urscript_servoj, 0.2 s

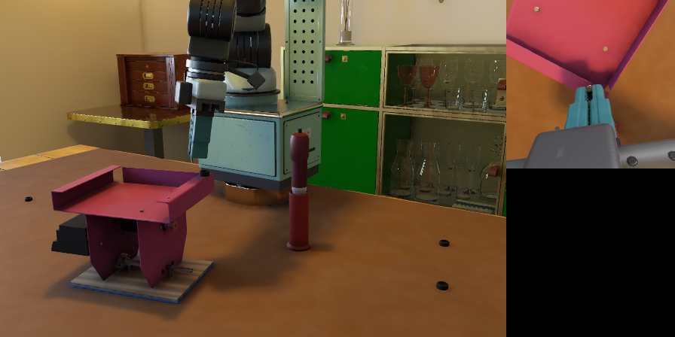R joints -36 30 -9 114 -6 33 67, 414 158 220, 13 -9 -99, -57 -82 0, 6. Camera 1062 734 417, -79 -56 -26, -57 82 -2
servoj([-0.6197, 0.5258, -0.1578, 1.9815, -0.1081, 0.5709, 1.1761])
rq_move(238)

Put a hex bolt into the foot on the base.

servoj([-0.6248, 0.5285, -0.1585, 1.9830, -0.1081, 0.5676, 1.1810])
rq_move(255)
